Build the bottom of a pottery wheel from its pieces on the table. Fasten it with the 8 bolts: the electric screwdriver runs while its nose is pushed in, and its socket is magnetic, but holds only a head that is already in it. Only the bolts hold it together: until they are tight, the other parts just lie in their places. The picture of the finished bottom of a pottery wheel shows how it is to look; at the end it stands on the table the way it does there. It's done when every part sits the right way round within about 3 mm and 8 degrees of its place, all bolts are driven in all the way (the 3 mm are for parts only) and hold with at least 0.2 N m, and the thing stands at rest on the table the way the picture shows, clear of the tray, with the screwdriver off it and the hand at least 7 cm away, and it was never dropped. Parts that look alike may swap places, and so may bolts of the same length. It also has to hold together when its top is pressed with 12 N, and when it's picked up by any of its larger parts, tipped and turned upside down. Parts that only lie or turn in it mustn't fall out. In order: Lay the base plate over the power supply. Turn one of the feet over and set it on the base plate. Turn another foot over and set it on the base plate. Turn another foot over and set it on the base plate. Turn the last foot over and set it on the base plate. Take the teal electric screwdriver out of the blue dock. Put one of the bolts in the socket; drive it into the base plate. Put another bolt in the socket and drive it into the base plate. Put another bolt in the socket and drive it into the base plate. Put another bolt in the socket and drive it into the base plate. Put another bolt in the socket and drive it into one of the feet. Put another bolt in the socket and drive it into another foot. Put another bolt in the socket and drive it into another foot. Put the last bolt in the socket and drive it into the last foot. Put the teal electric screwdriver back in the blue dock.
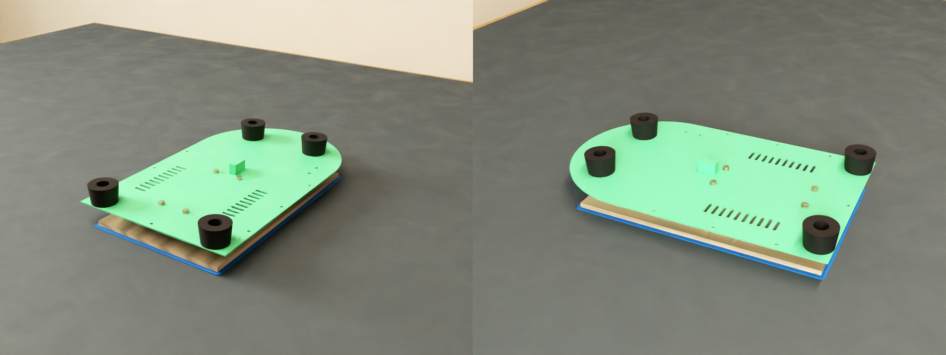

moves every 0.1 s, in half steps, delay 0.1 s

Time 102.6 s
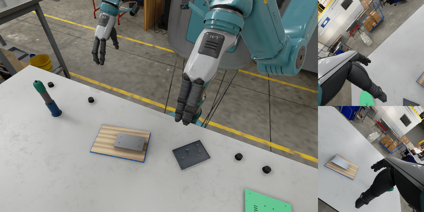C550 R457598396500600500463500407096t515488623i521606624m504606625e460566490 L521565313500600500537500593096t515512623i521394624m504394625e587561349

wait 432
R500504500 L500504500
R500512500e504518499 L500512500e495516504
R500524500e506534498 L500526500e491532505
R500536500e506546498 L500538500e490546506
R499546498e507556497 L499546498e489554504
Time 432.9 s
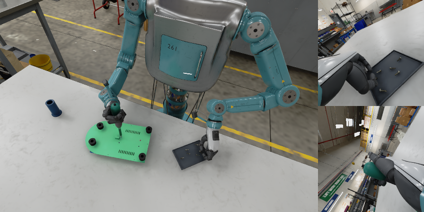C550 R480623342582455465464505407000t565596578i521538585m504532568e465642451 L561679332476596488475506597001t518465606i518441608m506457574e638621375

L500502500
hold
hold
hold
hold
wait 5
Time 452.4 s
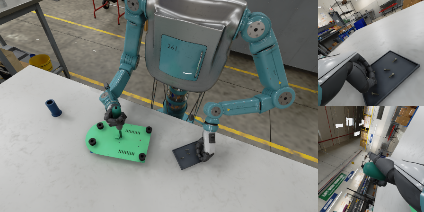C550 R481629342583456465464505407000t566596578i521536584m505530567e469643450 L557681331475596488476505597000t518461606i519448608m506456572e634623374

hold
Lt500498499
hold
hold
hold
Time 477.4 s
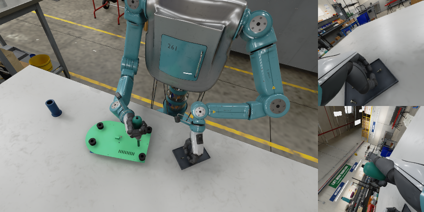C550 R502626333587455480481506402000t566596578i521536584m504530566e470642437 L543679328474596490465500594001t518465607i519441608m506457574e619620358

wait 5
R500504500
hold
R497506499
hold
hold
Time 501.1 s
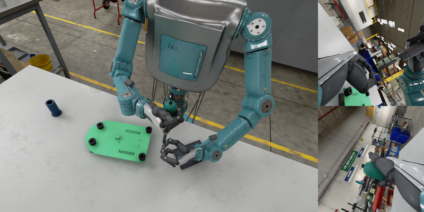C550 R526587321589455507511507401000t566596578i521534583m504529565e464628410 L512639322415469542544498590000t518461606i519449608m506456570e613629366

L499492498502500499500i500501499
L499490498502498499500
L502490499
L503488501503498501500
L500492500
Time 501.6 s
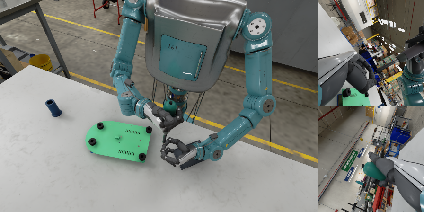C550 R526587321589455507511507401000t566596578i521534583m504529565e464628410 L512637321414468540543497590000t518461606i519449608m506456570e614628366

L500496500
L499496498
hold
L501498502
hold
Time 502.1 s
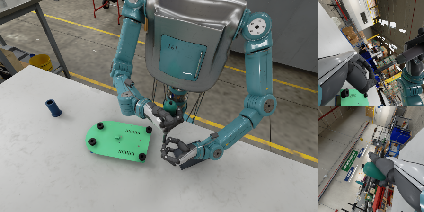C550 R526587321589455507511507401000t566596578i521534583m504529565e464628410 L512636321414468540543496590000t518461606i519449608m506456570e615628366

L501498504
L501498502
L499498498
hold
L500498500
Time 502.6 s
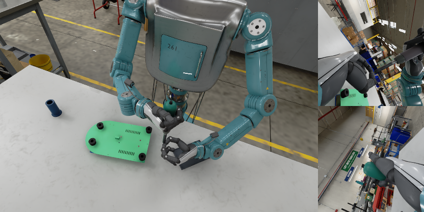C550 R526587321589455507511507401000t566596578i521534583m504529565e464628410 L512636321414468540543496590000t518461606i519449608m506456570e615628366

L503498501
L503496503
L499496503
R500500500499500503500 L497498499
hold
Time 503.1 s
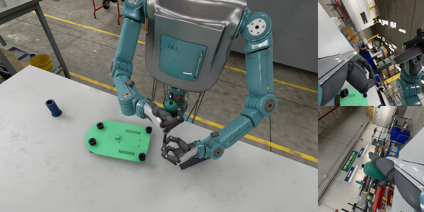C550 R526587321589455507511507401000t565596578i521534583m504529565e464628410 L512635321414468540543496590000t518461606i519448608m506456570e615628366

L500500500
L501502502
L501504502
L500508500
L500512500
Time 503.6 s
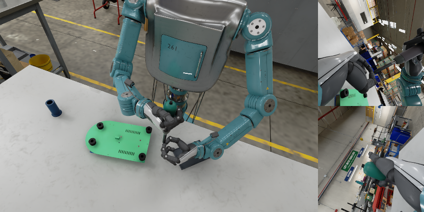C550 R526587321589455507511507401000t565596578i521534583m504529565e464628410 L512636321414468540543496590000t518461606i519448608m506456570e615628366

L501512502
L501510502
hold
L500502500
hold
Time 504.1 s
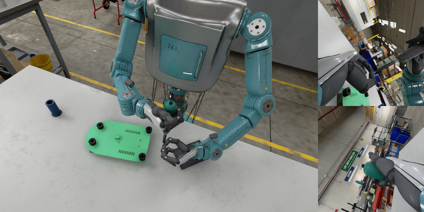C550 R526587321589455507511507401000t565596578i521534583m504529565e464628410 L512638322414468540543496590000t518461606i519449608m506456570e614629367

hold
hold
hold
hold
hold
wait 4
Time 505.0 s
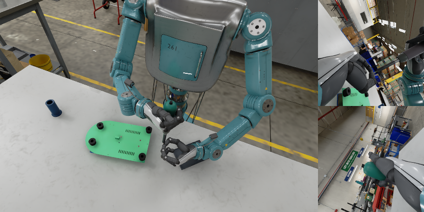C550 R526587321589455507511507401000t565596578i521534583m504529565e464628410 L512638322414468540543496590000t518461606i519449607m506456570e614629367

hold
hold
hold
hold
hold
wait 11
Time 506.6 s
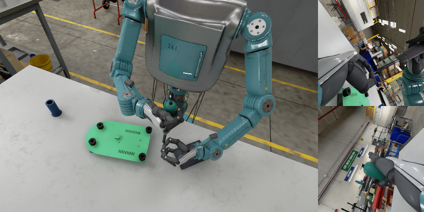C550 R526587321589455507511506401000t565596578i521534582m504529564e464628410 L512638322414468540543496590000t518461606i519449607m506456570e614629367

hold
hold
hold
hold
hold
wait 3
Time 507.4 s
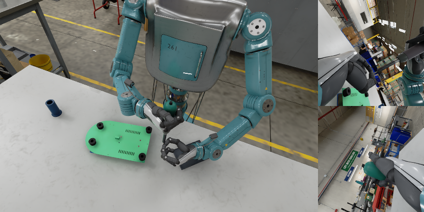C550 R526587321589455507511506401000t565596578i521534582m504529564e464628410 L512638322414468540543496590000t518461606i519449607m506456570e614629367

R500498500 L500502500t500501500i500498500m500500501
R500496500 Lt500504500i499494500m500500502
R494492502 L502504499t500506501i499491501
R489488504501502502500 L504506499m500500502
R474488510 L511508496m500500502
R461492515500504500500 L521508494499500498500t500499500i500501500m500500502
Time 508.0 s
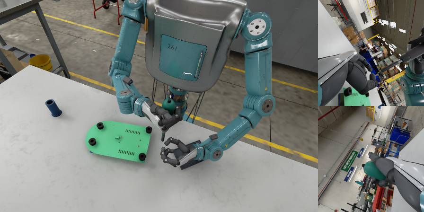C550 R522585323589455506510507401000t565596578i521534582m505530564e461627411 L514640321414468540543496590003t518466607i518440608m506457573e614629367

R447502518500506500500e465506531 L531510497493502492500
R440514521500506500500 L538514505486506486500
R436530523498508501500 L537520518477510474500
R433542521499510503500 L534526528469514465500
R434552523501510502500 L534532534463516459500
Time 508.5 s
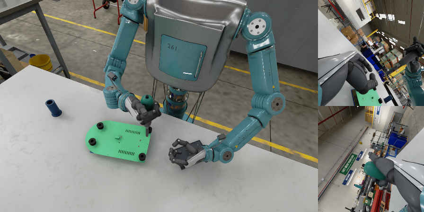C550 R506592328590456498501507400000t565596578i521534582m505530564e455631421 L523646325414496550550503586001t518465606i518442608m506457574e624622364

R432558524500512500500 L537536535460518458500
R432562524500514500500 L546538531459518456500
R431560522498516501500e499518552 L556538523457518454500
R431558522498516501500 L563538519457518454500
R435556521500516500500 L570538514459518454500
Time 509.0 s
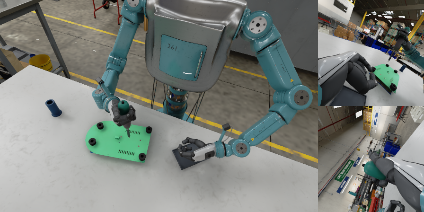C550 R489606333588455487489506401000t565596578i521534581m505530564e454636435 L535657332429544554564510576001t518465606i518442608m506457574e637607360

R449552518501514502500 L577536505461518455500
R463548514501510502500 L580536497462516457500e532442494
R479542508 L578538491463516459500
R491536504500502500500 L571538490463516461500
R496528501 L557538491469514463500
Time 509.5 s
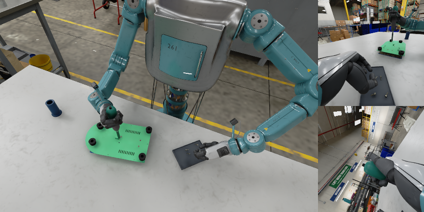C550 R480619336587455480481507402000t565596578i521534581m505530564e457639440 L557669331461583540578507562001t518465606i518442608m506457574e645592358

R501524502 L542538497473512468500
R500518500 L521536498478510476500
R500510500 L504532500485506482500e473476468
R499504498 L490526506489506489500e453462450
L491518505493506492500e438444438
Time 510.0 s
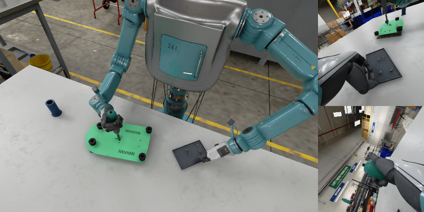C550 R480623336587455480481507402000t565596578i521534581m505530564e459639439 L562678330481595526583502555001t518465606i518442608m506457574e640584350

R500500500 L507514497495502491500
L513506491495500493500
hold
hold
hold
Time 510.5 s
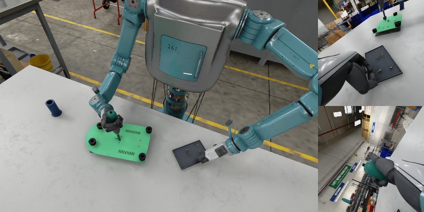C550 R480623336587455480481507402000t565596578i521534581m505530564e459640439 L563679330485596523584500554001t518465606i518442608m506457574e634578345

hold
hold
hold
hold
hold
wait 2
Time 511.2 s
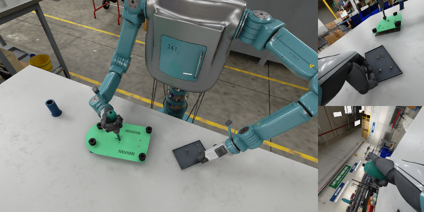C550 R480623336587455480481507402000t565596578i521534581m505530564e459640439 L563679330485596523584500554001t518465606i518442608m506457574e634578345

hold
hold
hold
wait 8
R500500500
R499502498
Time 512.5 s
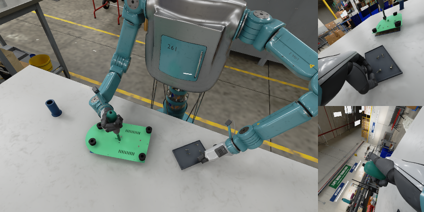C550 R480623336587455480481507402000t565596578i521534581m505530564e459640439 L563679330485596523584500554001t518465606i518442608m506457574e634578345

R499502498
R499502498
hold
R498500501
R498500501
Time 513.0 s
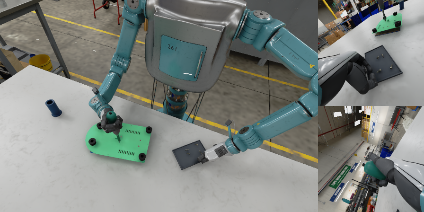C550 R479624336587455480481507402000t565596578i521534581m505530564e459640439 L563679330485596523584500554001t518465606i518442608m506457574e634578345

R499502498
R502500499
R503500503
R501500502
R497500499
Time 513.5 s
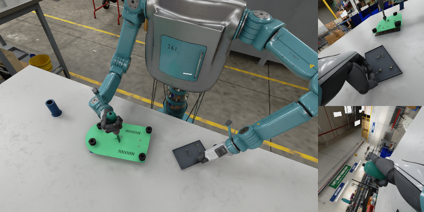C550 R480624336587455480481507402000t565596578i521534581m505530564e459640439 L563679330485596523584500554001t518465606i518442608m506457574e634578345

R499500498
R504500499
hold
R499502503
hold
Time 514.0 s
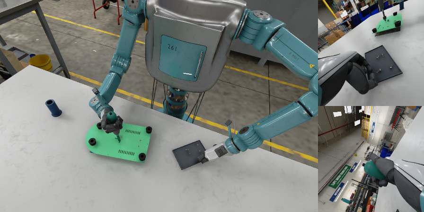C550 R480625336587456480481507402000t565596578i521534581m505530564e459640439 L563679330485596523584500554001t518465606i518442608m506457574e634578345

R500502500
hold
R500504500
hold
hold
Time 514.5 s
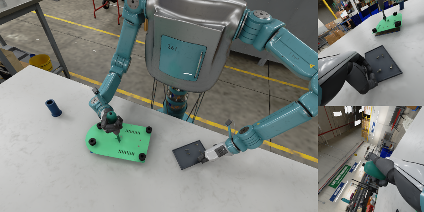C550 R480625336587456480481507402000t565596578i521534581m505530564e459640439 L563679330485596523584500554001t518465606i518442608m506457574e634578345

hold
hold
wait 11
R497500499
R497500497
R494502496
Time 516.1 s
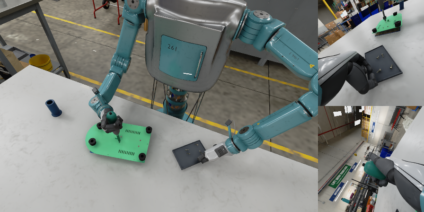C550 R479625335587456480481507402000t565596578i521534581m505530564e459639439 L563679330485596523584500554001t518465606i518442608m506457574e634578345

R499502496
R504502500
R503502503
R497502503
R496502500
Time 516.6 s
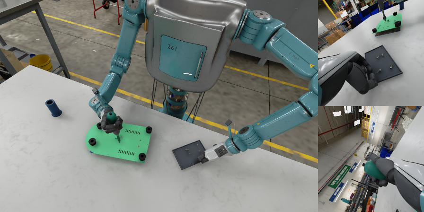C550 R479625336587456480481507402000t565596578i521534581m505530564e459639439 L563679330485596523584500554001t518465606i518442608m506457574e634578345

R500500496
R502500499
R500502504
R498502505
R498504501
